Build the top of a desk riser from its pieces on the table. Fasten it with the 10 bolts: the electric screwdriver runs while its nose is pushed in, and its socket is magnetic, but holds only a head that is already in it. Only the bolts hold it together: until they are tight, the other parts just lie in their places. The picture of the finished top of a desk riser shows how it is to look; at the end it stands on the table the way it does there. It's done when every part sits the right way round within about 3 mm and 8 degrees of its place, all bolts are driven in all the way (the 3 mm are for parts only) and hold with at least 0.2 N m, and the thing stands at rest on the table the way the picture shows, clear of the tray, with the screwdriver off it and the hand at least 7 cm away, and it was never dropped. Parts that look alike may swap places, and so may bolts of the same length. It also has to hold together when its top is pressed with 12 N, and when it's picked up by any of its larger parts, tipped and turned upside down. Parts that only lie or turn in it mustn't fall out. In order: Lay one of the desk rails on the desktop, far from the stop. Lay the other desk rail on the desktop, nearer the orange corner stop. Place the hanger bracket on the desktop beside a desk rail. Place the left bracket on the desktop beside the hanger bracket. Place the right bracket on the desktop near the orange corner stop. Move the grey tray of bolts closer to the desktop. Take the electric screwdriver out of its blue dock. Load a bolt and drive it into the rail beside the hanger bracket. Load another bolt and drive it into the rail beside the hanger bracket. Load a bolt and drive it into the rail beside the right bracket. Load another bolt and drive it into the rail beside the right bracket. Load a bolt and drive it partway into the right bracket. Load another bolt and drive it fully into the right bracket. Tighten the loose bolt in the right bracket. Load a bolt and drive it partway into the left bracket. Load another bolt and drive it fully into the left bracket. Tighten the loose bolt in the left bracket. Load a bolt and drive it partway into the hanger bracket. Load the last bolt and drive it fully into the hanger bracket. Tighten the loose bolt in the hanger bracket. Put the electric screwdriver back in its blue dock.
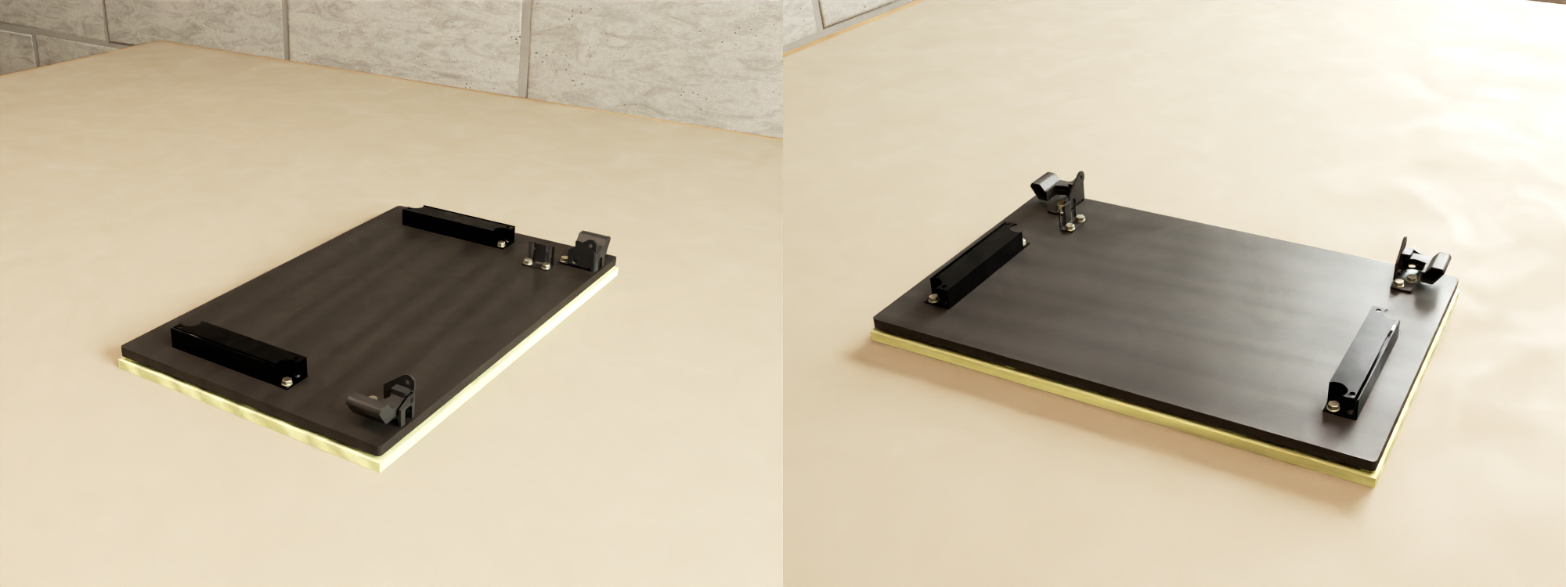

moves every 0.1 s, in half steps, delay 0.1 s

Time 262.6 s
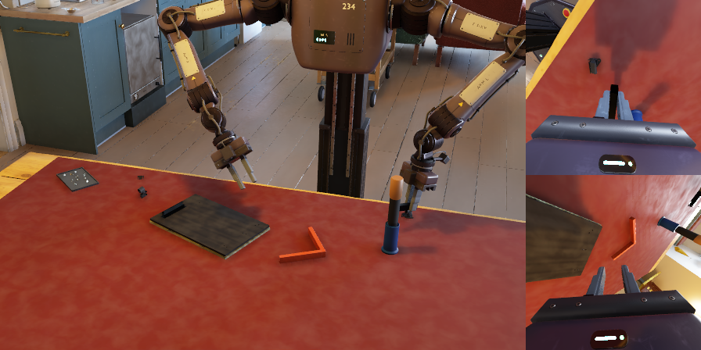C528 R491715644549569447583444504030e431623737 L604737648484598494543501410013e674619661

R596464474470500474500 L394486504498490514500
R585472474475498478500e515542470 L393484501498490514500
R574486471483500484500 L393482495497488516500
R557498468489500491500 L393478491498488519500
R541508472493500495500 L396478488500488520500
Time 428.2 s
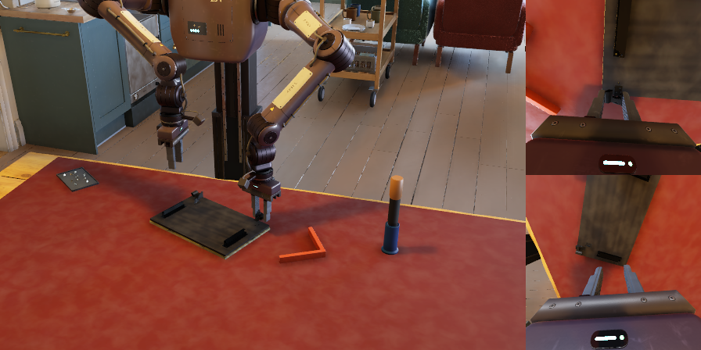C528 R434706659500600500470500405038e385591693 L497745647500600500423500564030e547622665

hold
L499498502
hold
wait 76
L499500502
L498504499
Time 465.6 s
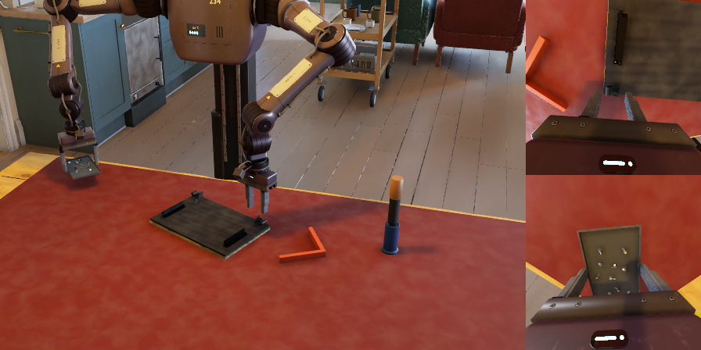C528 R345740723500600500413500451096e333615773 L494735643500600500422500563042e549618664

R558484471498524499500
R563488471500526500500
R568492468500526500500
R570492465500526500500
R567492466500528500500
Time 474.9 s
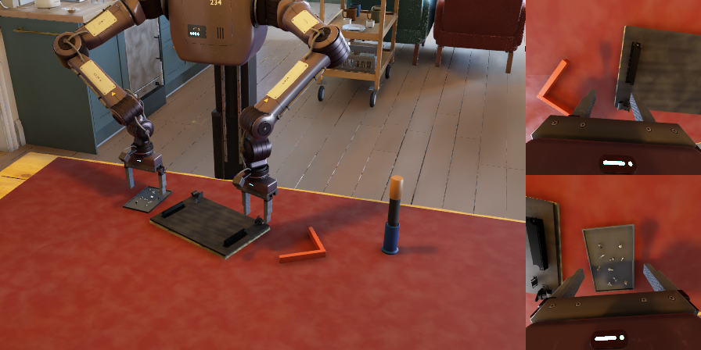C528 R404744692501600499408501540110e349639728 L495733627500600500421500561062e544618662

R487458520 L554466451498492499500
R490470518 L574460465498490499500
R493480512 L585458474500490500500
R497490507 L591458476500490500500
L590458478500490500500
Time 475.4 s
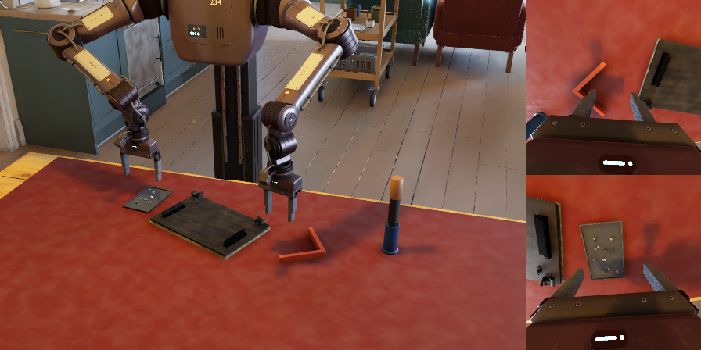C528 R401735696501600499408501540110e344634732 L513723615500600500416500555062e549614664

L590458478500490500500e531476518
Re503498493 L590456478500490500500
L589454480500490500500e521484516
L588454479498490499500
L590460482501488498500
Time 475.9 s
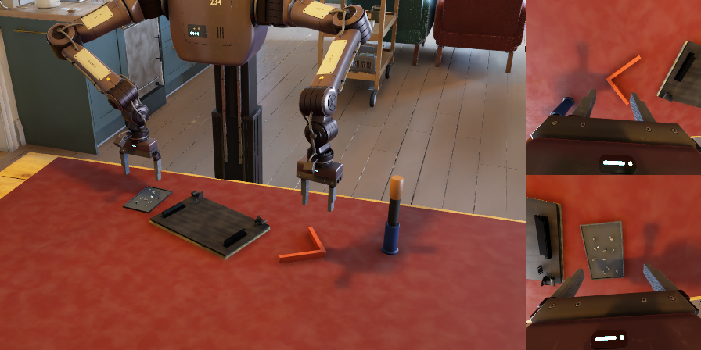C528 R401735696500600500408501540110e344633732 L540710607500600500411500545062e561607671

L588454479500490500500
L588456479500490500500
L589456480501490498500
L587456481499490497500
L582458487498490499500
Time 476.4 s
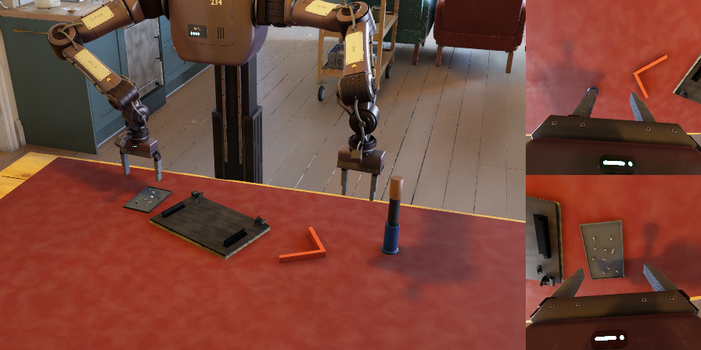C528 R401735696500600500408501540110e344633732 L565699601500600500407500536062e562604672

L576464505500492500500
L570470526501492498500
L561476550
L551484568500496500500
L540492568
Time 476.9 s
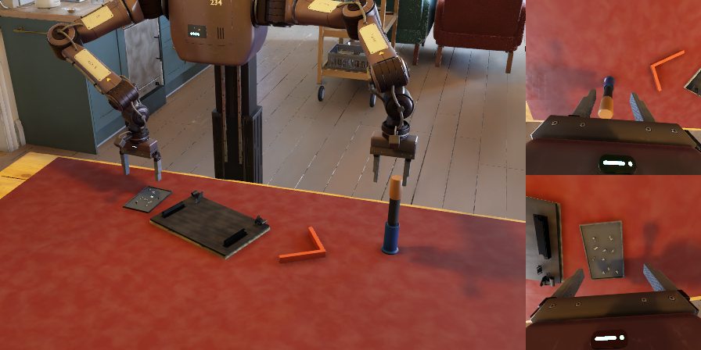C528 R401735696501600500408501540110e344633732 L582692607500600500405500531062e566603676

L529500558
L515504537
L505502519
L500500509
hold
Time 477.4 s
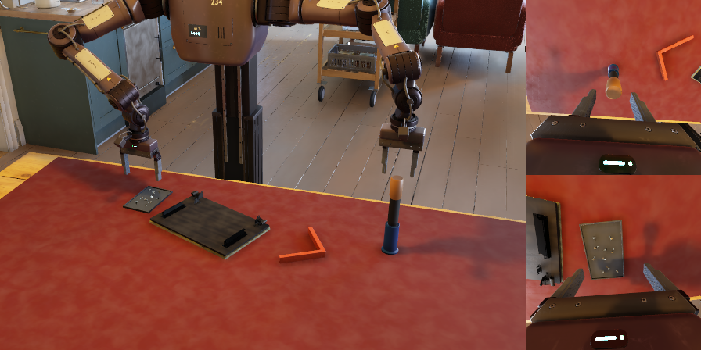C528 R401735696501600500408501540110e344633732 L588693617500600500405500530062e576604688

hold
hold
hold
hold
hold
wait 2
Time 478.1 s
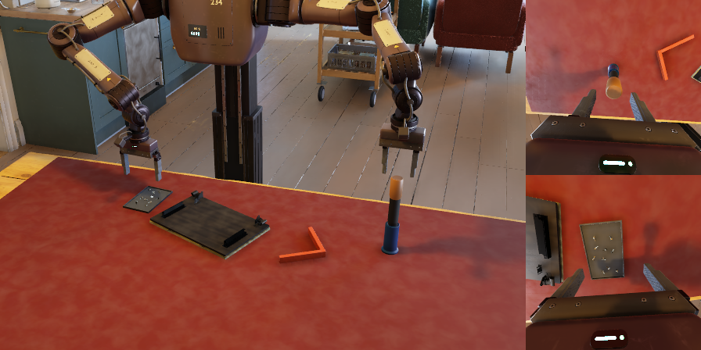C528 R401735696501600500408501540110e344633732 L589693617500600500405499530062e576604688

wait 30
L499500502
L497506501
L497520503
L495534502
L495544502
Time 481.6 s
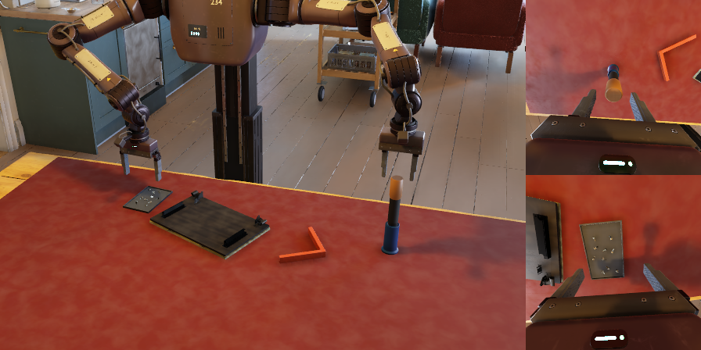C528 R401735696501600499408501540110e344633732 L588696617500600500405500530062e576604687

L497552503
L499554502
L499552502
L498544504
L498532504
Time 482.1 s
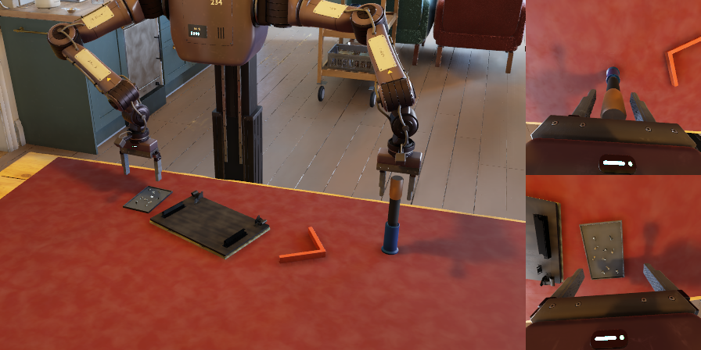C528 R401735696500600499408501540110e344633732 L588711617500600501405499530062e573608683

L498522504
L498514504
L498508504
L499502502
L499500502
